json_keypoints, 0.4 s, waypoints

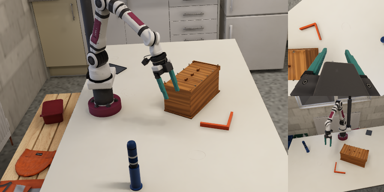R 349 -253 222, 29 -15 -94, -64 -77 -7, 62. Camera 363 -1603 975, -8 87 -49, 100 5 -8
{"arm": {"points": [314.6, -234.4, 335.0, 375.8, -221.4, 224.6, 323.1, -284.4, 218.7]}}

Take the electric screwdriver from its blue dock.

{"arm": {"points": [233.0, -354.3, 333.5, 299.5, -351.7, 225.5, 242.7, -411.1, 220.5]}}
